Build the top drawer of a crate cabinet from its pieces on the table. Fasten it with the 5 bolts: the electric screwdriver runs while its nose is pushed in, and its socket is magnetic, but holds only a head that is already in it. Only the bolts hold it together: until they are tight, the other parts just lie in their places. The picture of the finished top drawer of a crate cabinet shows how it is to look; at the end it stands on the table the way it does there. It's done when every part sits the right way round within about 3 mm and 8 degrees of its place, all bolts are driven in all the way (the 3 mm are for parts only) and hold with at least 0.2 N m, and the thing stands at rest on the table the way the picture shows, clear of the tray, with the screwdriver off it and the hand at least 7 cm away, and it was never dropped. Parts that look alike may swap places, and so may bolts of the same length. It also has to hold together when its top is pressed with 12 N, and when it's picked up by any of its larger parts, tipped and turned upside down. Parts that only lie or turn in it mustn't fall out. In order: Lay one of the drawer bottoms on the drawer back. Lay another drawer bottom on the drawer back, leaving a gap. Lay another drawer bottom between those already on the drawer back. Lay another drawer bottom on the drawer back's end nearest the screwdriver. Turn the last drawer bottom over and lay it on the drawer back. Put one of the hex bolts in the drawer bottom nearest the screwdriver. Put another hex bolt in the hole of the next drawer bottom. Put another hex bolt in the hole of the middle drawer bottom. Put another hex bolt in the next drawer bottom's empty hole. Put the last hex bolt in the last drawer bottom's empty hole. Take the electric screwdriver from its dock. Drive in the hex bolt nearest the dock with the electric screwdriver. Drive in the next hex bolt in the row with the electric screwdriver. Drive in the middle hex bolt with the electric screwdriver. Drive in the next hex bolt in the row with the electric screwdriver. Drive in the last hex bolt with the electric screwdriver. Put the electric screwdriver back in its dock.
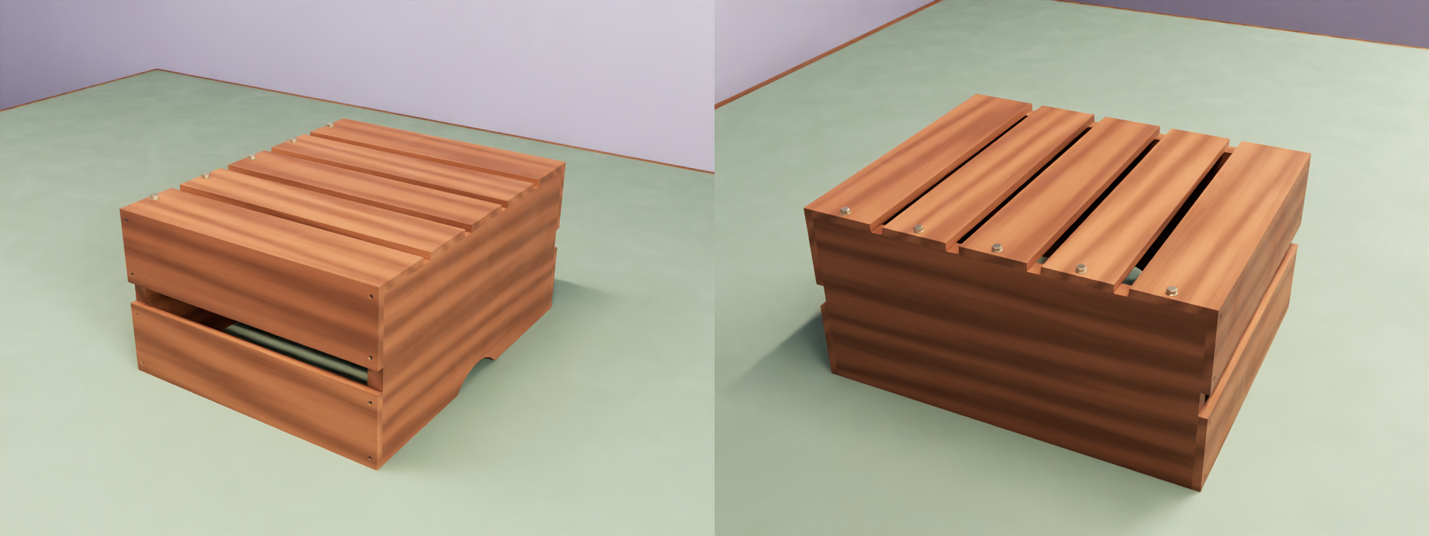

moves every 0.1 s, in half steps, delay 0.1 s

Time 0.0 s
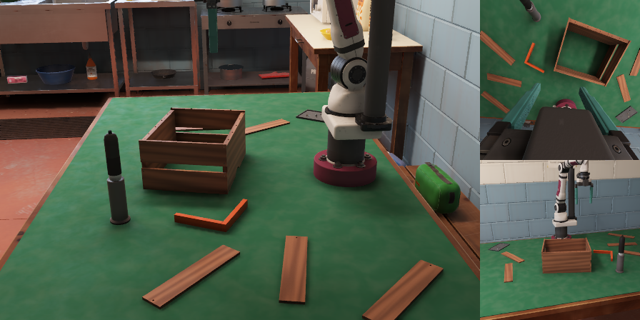C523 R482568567501600500498500600080

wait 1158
R501504507
R503508520500498500500
R510518541500494500500
R518528565500492500500
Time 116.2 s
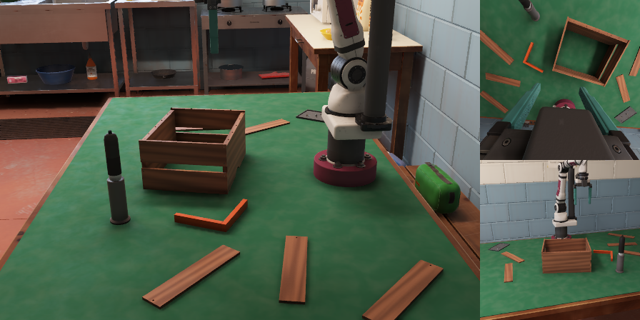C523 R483569571501600500496500600080

R525538584500490500500
R526544594502488501484
R527546597503486499500
R528548595503486499500
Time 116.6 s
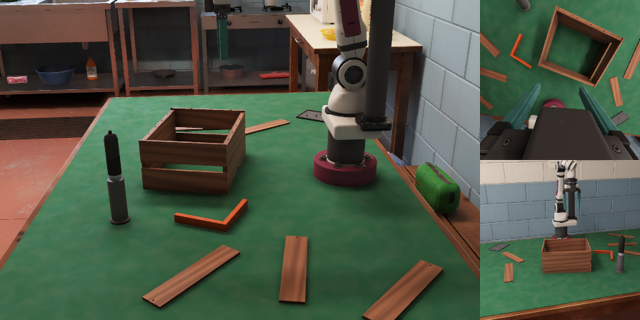C523 R488578590500600499488501599066

R527550592503488499500
R527552592503488499500
R525554591503488499500
R525558589503486499500
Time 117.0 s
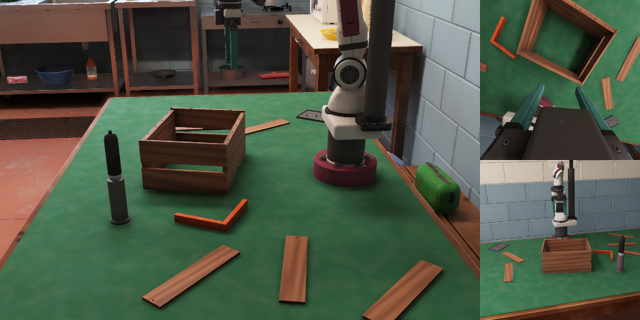C523 R493589608500600498479502598064

R524558590503486499500
R522558594504488500500
R525560596504488500500
R528562595504488500500
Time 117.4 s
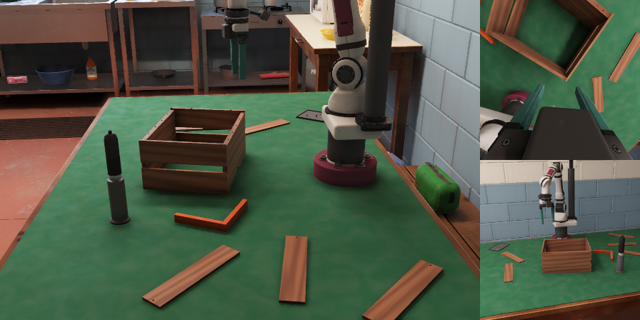C523 R498601627500600498470502595064

R528562595503486499500
R524560593503486499500
R521560591504488500500
R520564589504488500500
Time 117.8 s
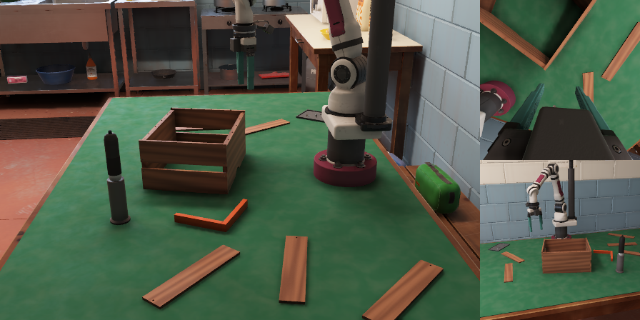C523 R503614646500600498462502592064

R523566588504488500500
R530566587503486499500
R531566585502486501500
R530566582504486502500
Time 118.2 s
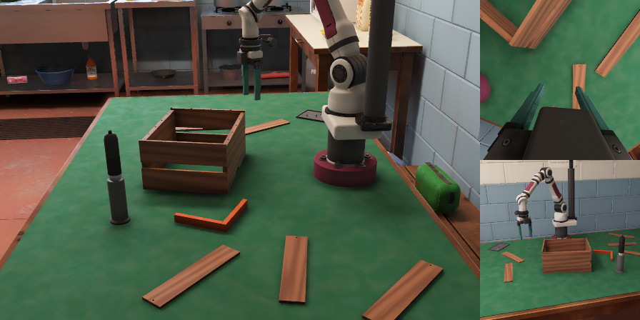C523 R508628664500600498453502588064

R528568582504488500500
R524570582504488500500
R521572573503488499500
R518572563503490499500
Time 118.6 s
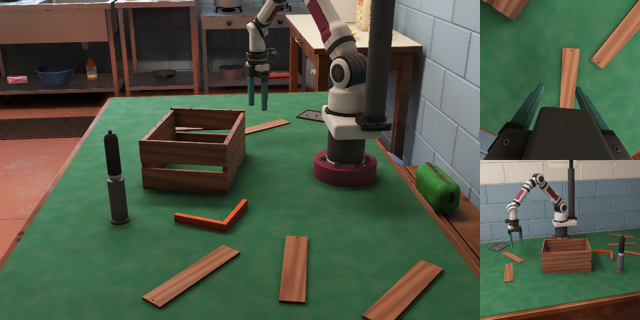C523 R513642679500600498446502584064

R512562542
R506546519
R500528504
hold
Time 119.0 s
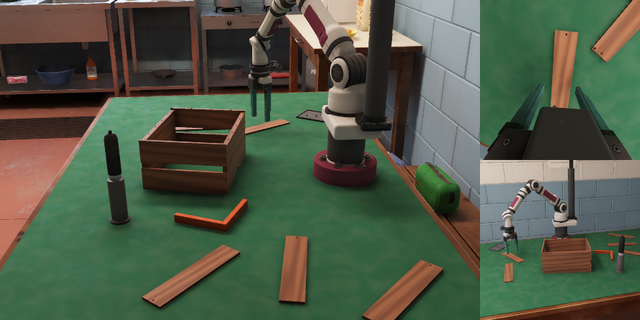C523 R515652685501600499444502583064

R499504502502498501500
R500500500
hold
hold
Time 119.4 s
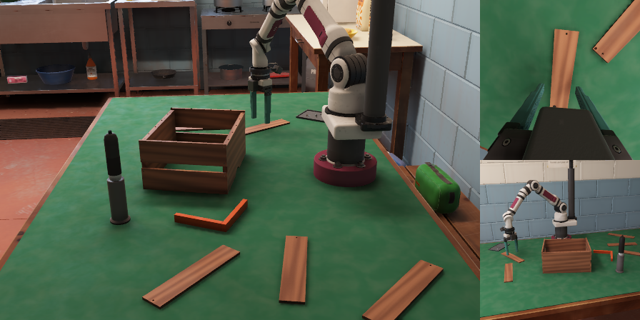C523 R515652685500600499443501582064

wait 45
R499504502
R498512504
R498520504500500500492
R501528503503500499500
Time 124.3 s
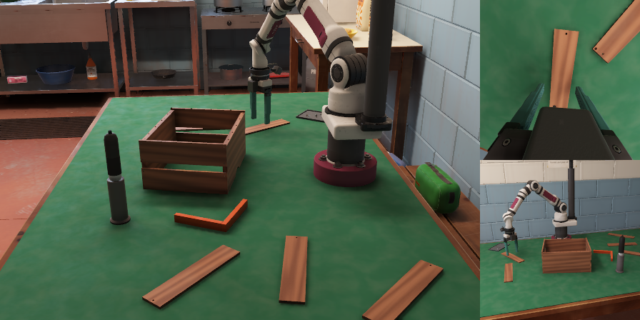C523 R514654685500600499443501582064

R501528503
R500522500
R500514500
R500506500
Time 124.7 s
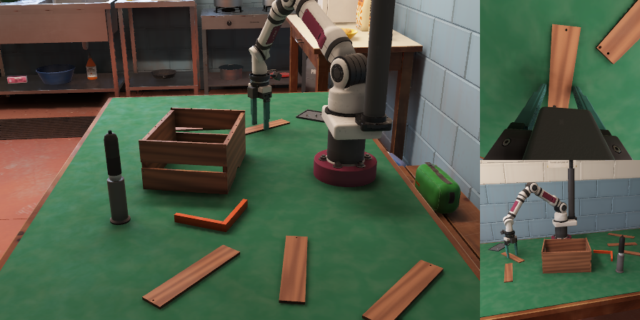C523 R514659685501600500443500582056

hold
R499500502500500500482
hold
R500500500
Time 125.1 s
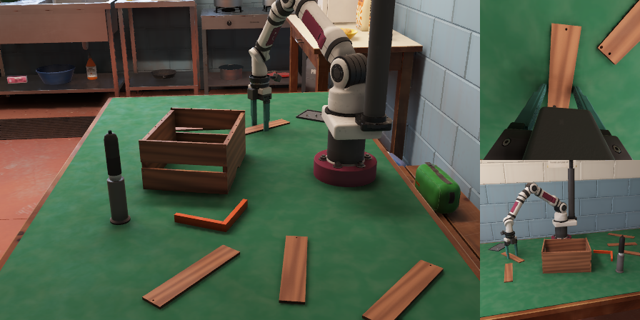C523 R514660686501600500443500582049

hold
hold
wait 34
R500494500
R498482499
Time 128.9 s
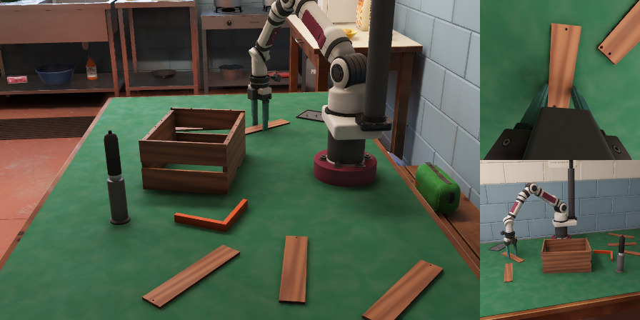C523 R514659685501600500443500582046

R496464496500502500500
R490440484500508500500
R484422469500512500500
R476414454497516501500
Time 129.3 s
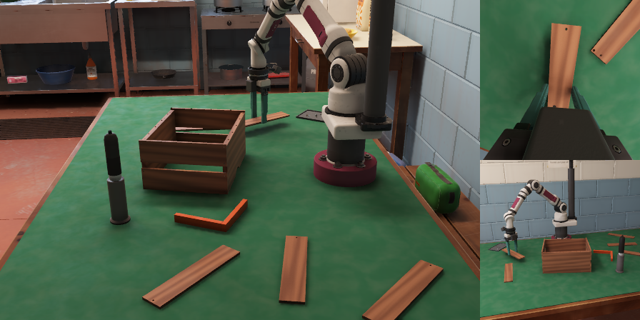C523 R512648682500600502447499585046

R469414442496518500500
R466418435496520498500
R463422432498520499500
R462426429497520501500
